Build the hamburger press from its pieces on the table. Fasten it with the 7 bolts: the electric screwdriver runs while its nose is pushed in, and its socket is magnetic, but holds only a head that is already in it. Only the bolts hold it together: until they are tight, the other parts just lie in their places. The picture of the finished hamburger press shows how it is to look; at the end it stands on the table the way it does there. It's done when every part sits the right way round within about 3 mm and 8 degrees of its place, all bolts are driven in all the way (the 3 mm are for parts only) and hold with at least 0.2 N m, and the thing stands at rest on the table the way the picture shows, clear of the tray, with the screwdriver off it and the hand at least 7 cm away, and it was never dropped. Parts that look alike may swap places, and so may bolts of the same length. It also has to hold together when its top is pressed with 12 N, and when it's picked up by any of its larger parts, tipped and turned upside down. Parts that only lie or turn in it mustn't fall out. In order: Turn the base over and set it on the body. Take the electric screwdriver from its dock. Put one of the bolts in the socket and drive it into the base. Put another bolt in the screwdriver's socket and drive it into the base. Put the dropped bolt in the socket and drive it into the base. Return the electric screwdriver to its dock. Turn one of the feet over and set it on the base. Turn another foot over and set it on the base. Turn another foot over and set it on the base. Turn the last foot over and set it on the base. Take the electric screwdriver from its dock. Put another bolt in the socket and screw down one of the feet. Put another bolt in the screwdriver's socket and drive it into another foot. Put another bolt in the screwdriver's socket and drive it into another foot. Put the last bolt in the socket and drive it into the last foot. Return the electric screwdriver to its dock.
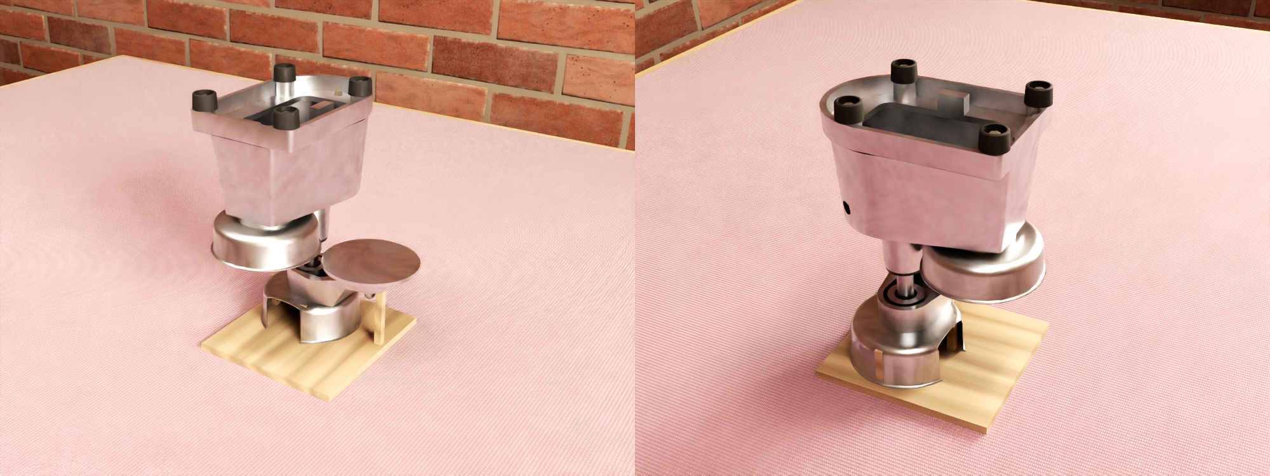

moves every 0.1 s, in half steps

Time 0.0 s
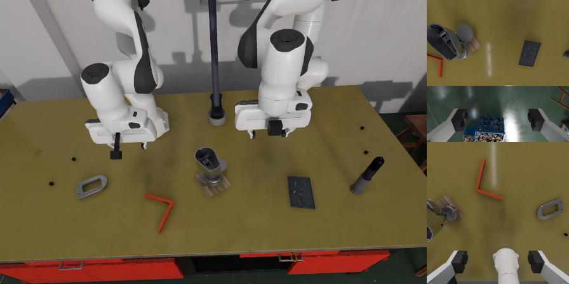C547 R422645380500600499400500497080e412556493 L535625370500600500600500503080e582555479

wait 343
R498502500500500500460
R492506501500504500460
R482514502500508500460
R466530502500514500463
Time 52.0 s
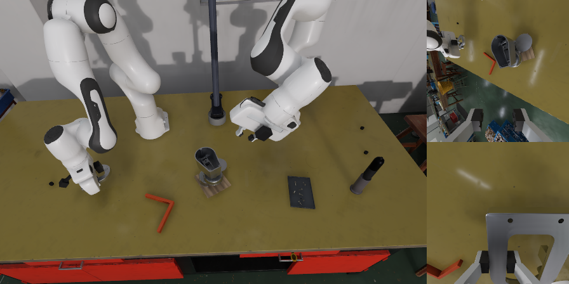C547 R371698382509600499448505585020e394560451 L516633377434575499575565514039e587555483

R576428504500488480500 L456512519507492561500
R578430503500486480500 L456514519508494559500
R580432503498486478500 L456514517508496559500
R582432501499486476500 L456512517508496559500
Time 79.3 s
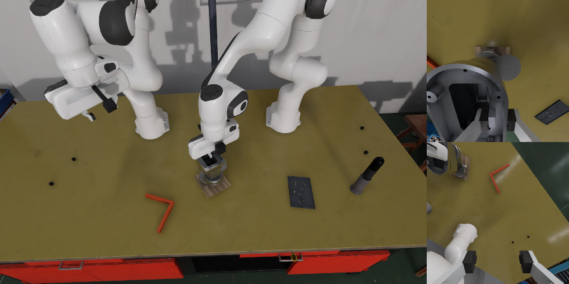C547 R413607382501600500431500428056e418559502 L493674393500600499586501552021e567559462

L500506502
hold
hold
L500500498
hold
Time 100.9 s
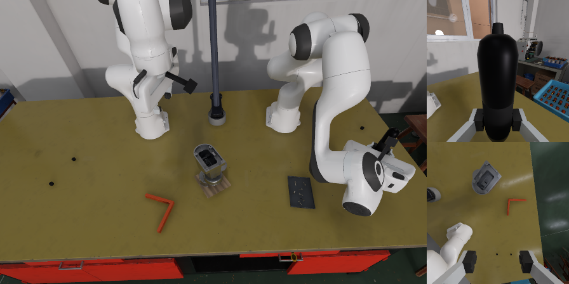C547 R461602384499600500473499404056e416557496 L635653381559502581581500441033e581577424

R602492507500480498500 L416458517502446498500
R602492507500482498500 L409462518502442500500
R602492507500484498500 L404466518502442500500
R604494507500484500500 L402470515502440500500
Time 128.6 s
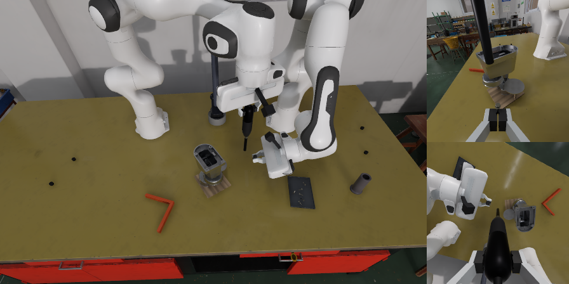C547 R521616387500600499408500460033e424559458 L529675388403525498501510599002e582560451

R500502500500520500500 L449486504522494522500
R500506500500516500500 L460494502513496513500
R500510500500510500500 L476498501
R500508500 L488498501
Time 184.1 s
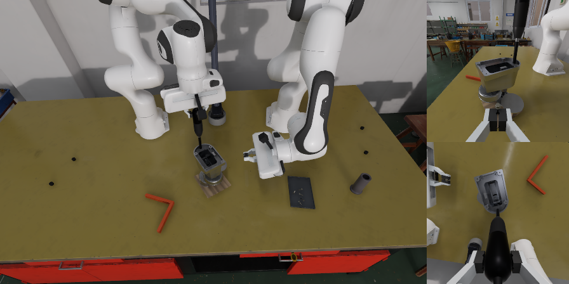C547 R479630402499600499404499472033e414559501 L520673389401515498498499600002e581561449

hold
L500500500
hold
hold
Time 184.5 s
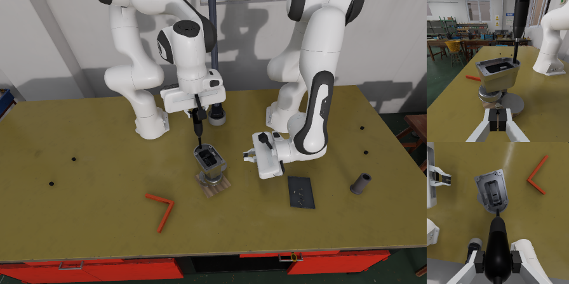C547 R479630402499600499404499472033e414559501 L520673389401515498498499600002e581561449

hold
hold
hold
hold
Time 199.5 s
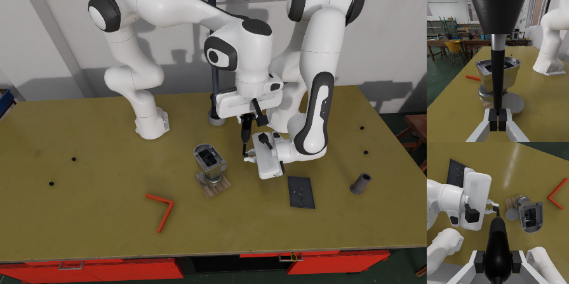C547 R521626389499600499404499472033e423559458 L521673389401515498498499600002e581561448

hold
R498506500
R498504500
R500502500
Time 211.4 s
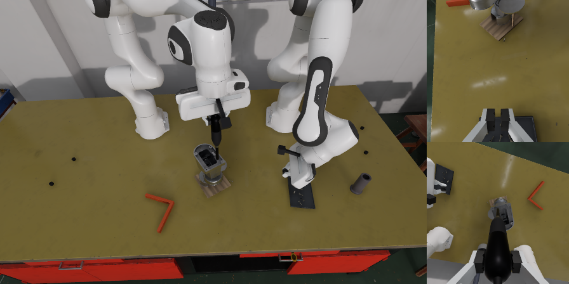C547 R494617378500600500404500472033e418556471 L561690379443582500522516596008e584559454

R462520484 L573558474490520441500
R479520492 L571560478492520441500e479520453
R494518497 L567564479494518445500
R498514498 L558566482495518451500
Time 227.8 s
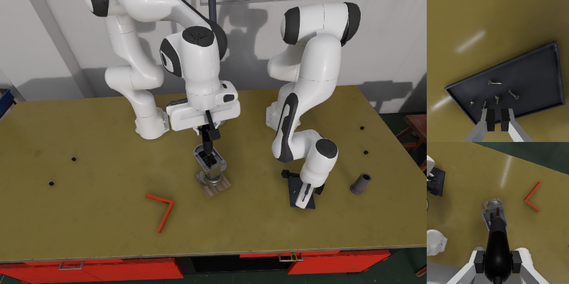C547 R489623375500600499404500472033e418556472 L583715371500600499551501586008e575571433

L498514500500514500500
L500512500
L500508500
L500506500
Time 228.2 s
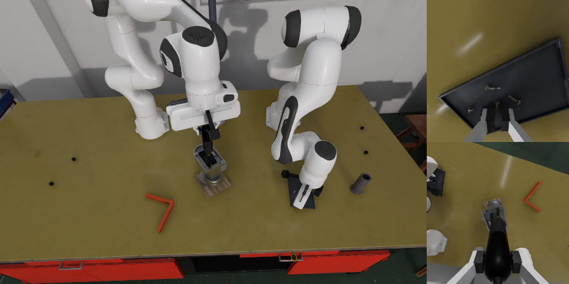C547 R489623375500600499404500472033e418556472 L583717371500600500556500583008e575572431

L500506500
L502506500
hold
L500502500
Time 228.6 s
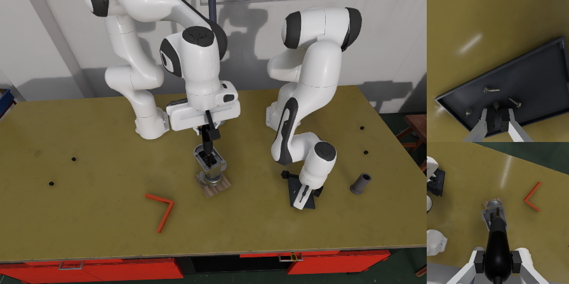C547 R489623375500600499404500472033e418556472 L583718371500600499556501583008e576573430

L498502500
hold
hold
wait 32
L500500500500500500493
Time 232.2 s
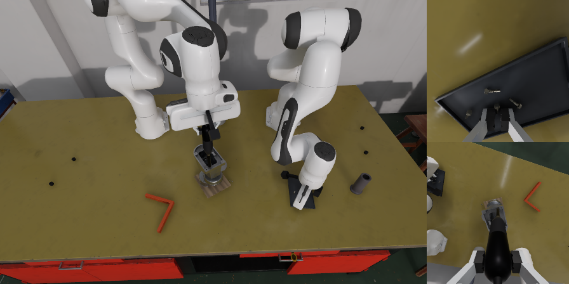C547 R489623375500600499404500472033e418556472 L583719371500600499556501583008e575573430

R500496500
R500492500
R500484500
R502476500
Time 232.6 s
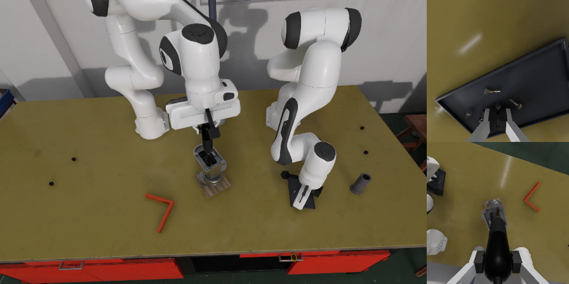C547 R488621375500600499404500472033e418556472 L583719371500600499556501583002e575573430

R506470503
R510470503
R513476505
R517484508
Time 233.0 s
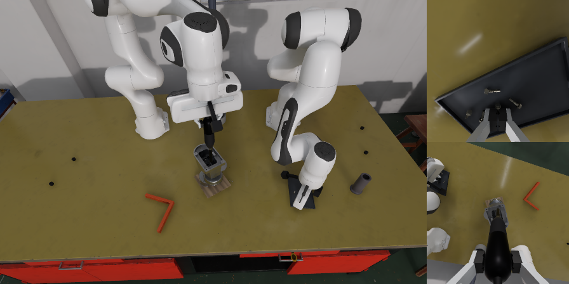C547 R491616376500600499404499472033e418556472 L583719371500600499556501583002e575573430

R523488511 L500498500
R523490509 L500494500
R523490509 L498484500
R525492509 L494472499500498504500
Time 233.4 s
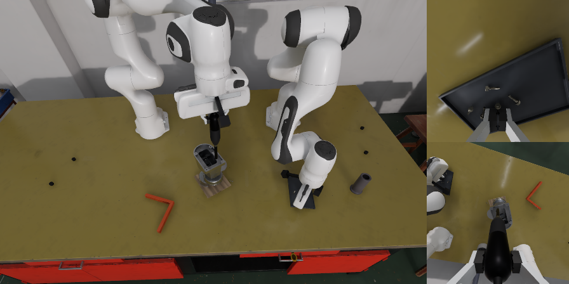C547 R495615378500600499404499472033e418556471 L583717371500600499556501583002e575572431

R527492511 L482458502501494512500
R527492511 L467446508502490522500
R525492511 L452438517502486532500
R525496509 L441436522505480543500
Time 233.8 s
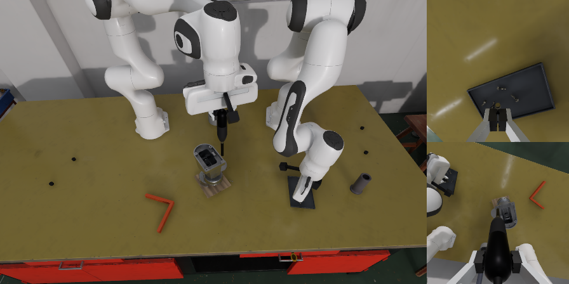C547 R501613380500600499404499472033e419556469 L575705373482598499548510587002e580565440

R525496509 L435436523506478551500
R525496509 L431436523508478553500
R525496511 L429440524510480553500
R525496511 L427444526512482554500
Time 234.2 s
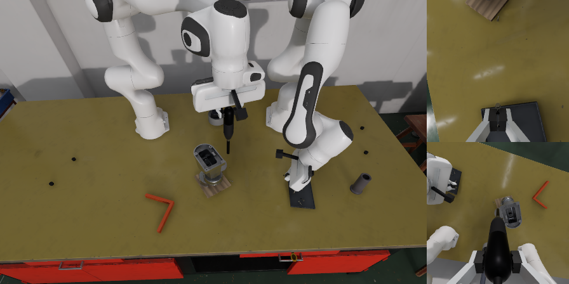C547 R506613382500600499404499472033e420556466 L563694378453588498531518593002e583560452

R527500511 L425448526514482556500
R527502509 L421448526516484556500
R525502509 L421452524516486556500
R523502509 L425456522516488554500
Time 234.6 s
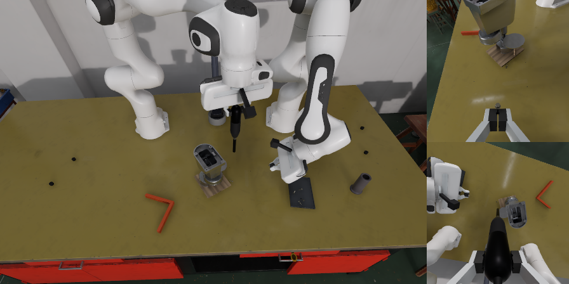C547 R512613384500600499404499472033e421557464 L545683384421561498510516598002e583558457

R523504511 L425460520518488554500
R523504511 L425460520520490557500
R525504511 L428466518518492552500
R525504509 L434472517515494546500
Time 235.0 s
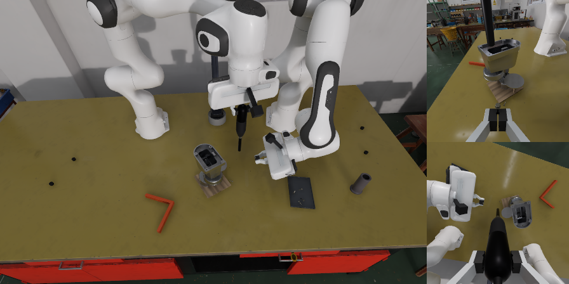C547 R517615386500600499404499472033e422558461 L530675387404529498499505600002e583559454

R523506511 L442482514512496536500
R519508510 L453490507507498525500
R515510508 L468496502505500513500
R510512505 L480500502
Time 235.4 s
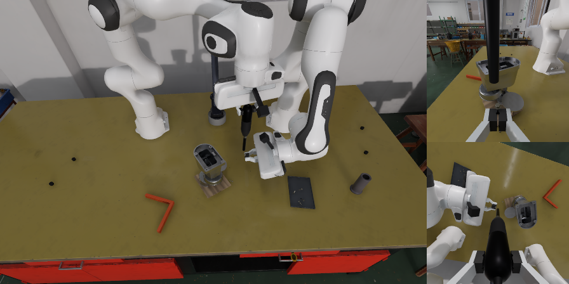C547 R521617388500600499404499472033e423558459 L521673389401515498498499600002e582561448

R506512503 L490500501
R502508500
R500504500
L500500500
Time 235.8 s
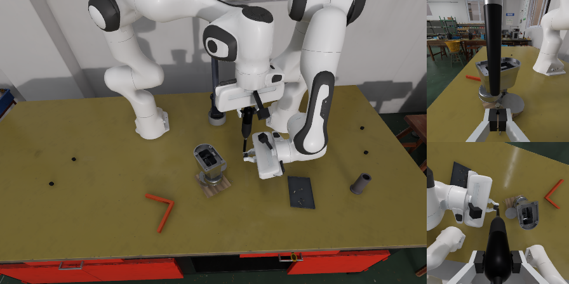C547 R521619388500600499404500472033e423559458 L520673389401515498498499600002e582561448

hold
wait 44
R500502502
R502508502
R500514502
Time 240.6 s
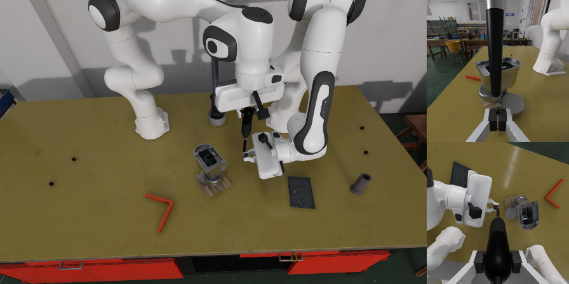C547 R521619388500600499404500472033e423559459 L520673389401515498498499600002e582561448

R500518502
R498516504
R500510502
R500502500
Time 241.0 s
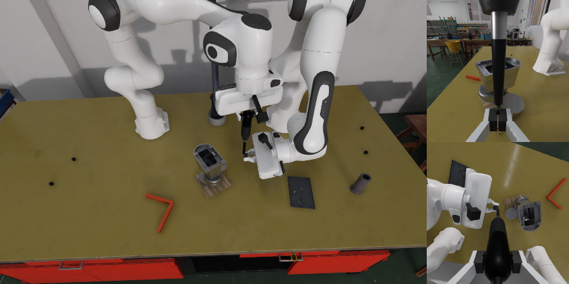C547 R521623389500600499404500472033e423559459 L520673389401515498498499600002e582561448

R500500500
hold
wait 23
R500502500
R500504500
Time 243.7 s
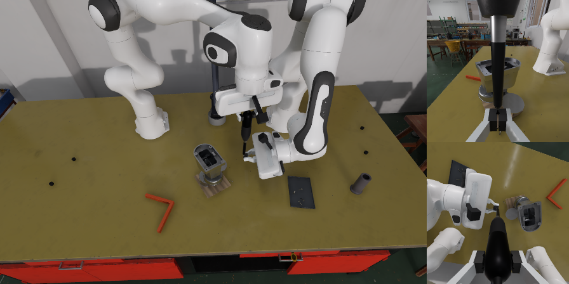C547 R521624389500600499404500472033e423559459 L520673389401515498498499600002e582561448

R500508500
R500508500
R500510500 L500498500
R498512500
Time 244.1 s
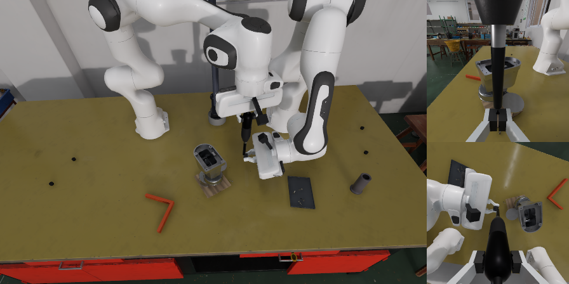C547 R521625389500600499404500472033e423559458 L520673389401515498498499600002e582561448

R498512500
R500512500
hold
hold
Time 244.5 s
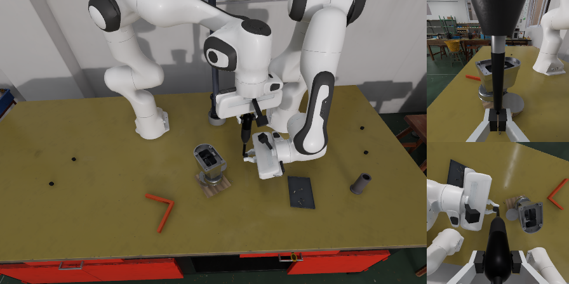C547 R521626389500600499404499472033e423559458 L520673389401515498498499600002e582561448

hold
hold
R500504500
R500502500
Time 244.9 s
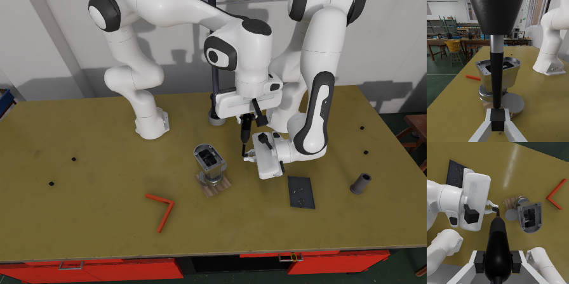C547 R521626389499600499404499472032e423559458 L520673389401515498498499600000e582561448

R500500502
R500498502 L498498500
R500498500500500500500 L500500500
hold
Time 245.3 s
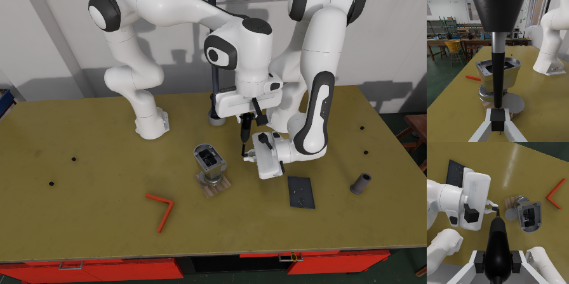C547 R521625389498600499404498472032e423559458 L520673389401515498498499600000e582561448

hold
R500500500
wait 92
L500500500500500500514
hold
hold
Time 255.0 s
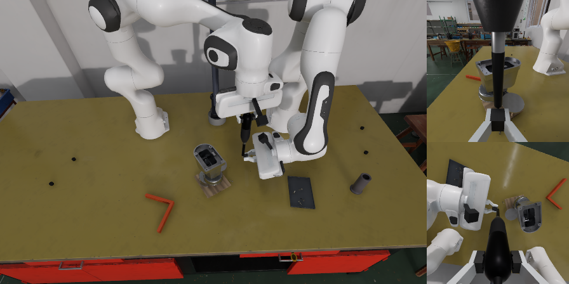C547 R521625389499600499404498472032e423559458 L520673389401515498498499600002e582561448

hold
hold
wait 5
L502498500
L506498501
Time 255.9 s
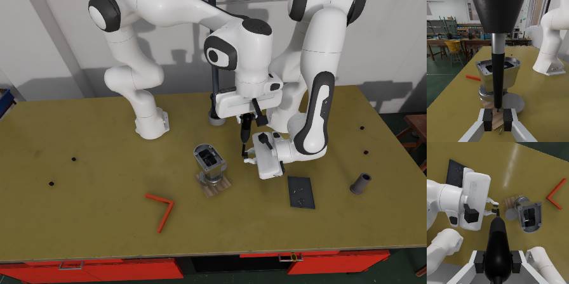C547 R521626389499600499404499472032e423559458 L521673389401515498498499600014e582561448

R500496500 L514498502
R500490498 L528500503500500498500
R500480498 L544504507501500494500
R498470500 L559512514501498488500
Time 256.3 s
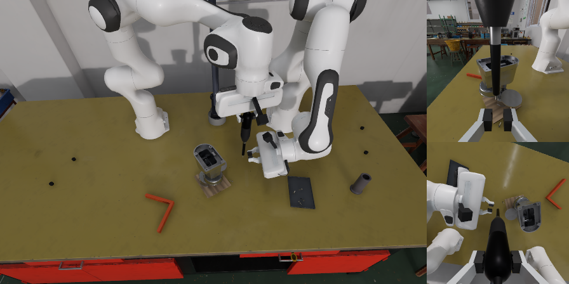C547 R521624389499600499404499472032e423559458 L526673390401517498498499600014e583561450

R488462497 L566522523502496482503
R471460489 L567536531503496476500
R450466478 L558554537503494470496
R429476472 L542570535506494466500
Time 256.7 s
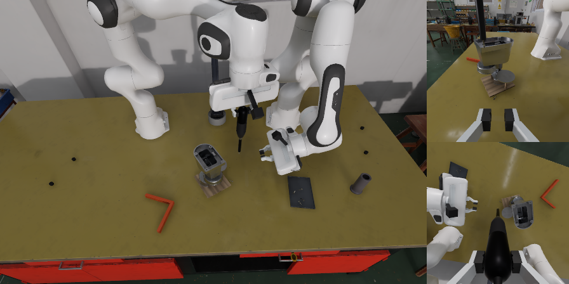C547 R515617386499600499404499472032e422558462 L539681396405532495494498600017e585559455

R417486467 L519580528504494464500
R411498466 L490586519504492464500
R415508469500500500500 L463582506504492464500
R429516472 L441572491502492466500
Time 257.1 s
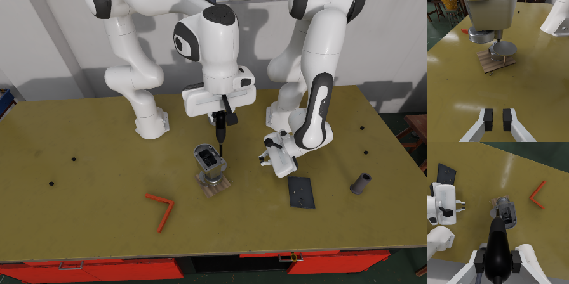C547 R497616380499600499404499471032e419556471 L539697400416554491488497599013e582561449

R444522476498502500500 L426558480501492470500
R464524482498502500500 L416546475501494476500
R481522490 L415534471500494480500
R492518495 L424530474500496484500
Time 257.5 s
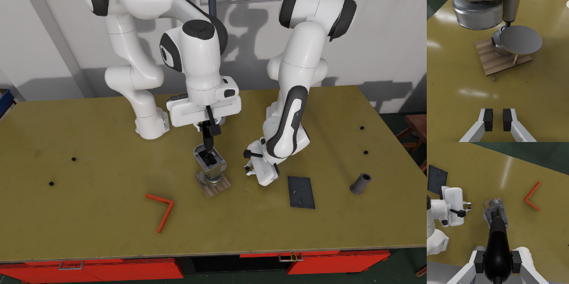C547 R489621376500600499404500472032e418555473 L524707394427568488483499599013e573567440

R498514500 L440526481501496490500
R500508500 L459524489501498494500
R500502500 L475518493
R500500498 L486512496
